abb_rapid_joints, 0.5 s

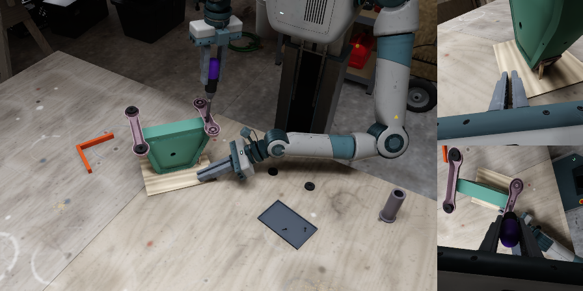R joints 106 29 -95 119 -80 89 30, 500 -95 340, 7 -6 -100, -86 50 -9, 33. L joints 23 22 -58 101 -160 33 12, 584 -81 22, 56 -69 -46, -78 -63 -1, 8. Torso joints 755. Base. Camera 1266 411 976, -61 -38 -70, -53 84 0
T_ROB_R: MoveAbsJ [106.4,28.5,-95.3,119.0,-79.8,88.9,29.7], vmax, fine, tool0;
T_ROB_R: g_MoveTo 32.8;
T_ROB_L: MoveAbsJ [22.6,21.8,-57.5,101.1,-160.4,32.6,11.9], vmax, fine, tool0;
T_ROB_L: g_MoveTo 8.0;
Set_torso [754.6];
Set_base [0.0,0.0,0.0];

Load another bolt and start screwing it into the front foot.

T_ROB_R: MoveAbsJ [105.6,31.0,-94.1,121.9,-81.8,87.6,9.2], vmax, fine, tool0;
T_ROB_R: g_MoveTo 23.1;
T_ROB_L: MoveAbsJ [23.2,21.3,-58.9,98.5,-159.6,35.3,11.7], vmax, fine, tool0;
T_ROB_L: g_MoveTo 9.0;
Set_torso [753.6];
Set_base [-0.1,-0.1,0.0];
